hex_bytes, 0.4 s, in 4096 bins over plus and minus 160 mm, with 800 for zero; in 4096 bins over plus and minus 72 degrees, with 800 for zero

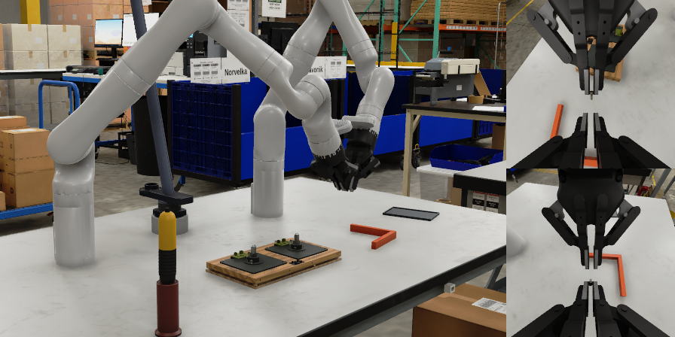R 224 349 1730, 33 74 58, 87 1 -50, 5. L 259 360 1789, -29 81 -51, -87 0 50, 8. Camera 1275, 0 18 98, 100 -1 0

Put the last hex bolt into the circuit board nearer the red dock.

57369B5FF7F970285AFFF79C7F7727800800800E4F
